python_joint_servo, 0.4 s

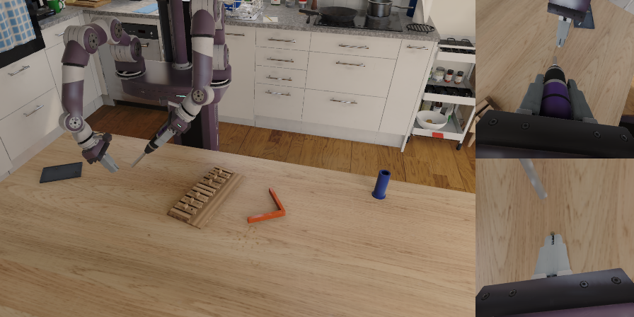R joints -1 47 26 78 36 44 54, 467 -89 73, -15 40 -90, 98 15 -10, 2. L joints 9 7 49 102 79 45 31, 416 87 194, 24 -67 -71, -94 -34 0, 35. Torso joints 712. Base. Camera 1396 602 876, -79 -19 -58, -23 97 0
right.servo_j([-0.021, 0.822, 0.458, 1.355, 0.627, 0.770, 0.945])
right.gripper.move(0.002)
left.servo_j([0.154, 0.129, 0.860, 1.772, 1.377, 0.790, 0.540])
left.gripper.move(0.035)
torso.move(0.712)
base.move(0.000, 0.000, 0.000)

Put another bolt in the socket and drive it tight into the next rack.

right.servo_j([-0.066, 0.837, 0.474, 1.309, 0.706, 0.810, 0.722])
right.gripper.move(0.000)
left.servo_j([0.156, 0.128, 0.860, 1.772, 1.377, 0.794, 0.539])
left.gripper.move(0.026)
